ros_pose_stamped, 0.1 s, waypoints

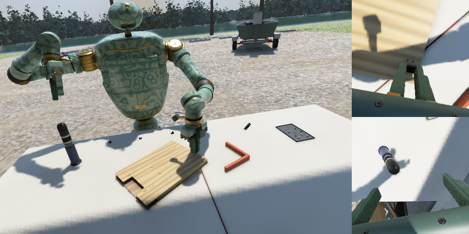R 439 -290 323, 42 0 -91, 75 56 35, 110. L 582 222 58, -1 0 -100, -55 83 0, 15. Base. Camera 1225 80 534, -89 10 -44, 16 98 -9
right_pose: {position: {x: 0.4388, y: -0.2902, z: 0.3234}, orientation: {x: 0.456, y: 0.863, z: 0.100, w: 0.192}}
right_gripper: {position: 0.1100}
left_pose: {position: {x: 0.5823, y: 0.2216, z: 0.0578}, orientation: {x: 0.289, y: -0.957, z: 0.000, w: 0.003}}
left_gripper: {position: 0.0153}
base: {forward: 0.0000, left: 0.0000, turn_left: 0.000}

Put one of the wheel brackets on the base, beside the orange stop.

right_pose: {position: {x: 0.4390, y: -0.2901, z: 0.3242}, orientation: {x: 0.458, y: 0.861, z: 0.105, w: 0.195}}
left_pose: {position: {x: 0.5811, y: 0.2194, z: 0.0501}, orientation: {x: 0.289, y: -0.957, z: 0.000, w: 0.003}}
left_gripper: {position: 0.0000}
base: {forward: 0.0008, left: -0.0005, turn_left: 0.000}
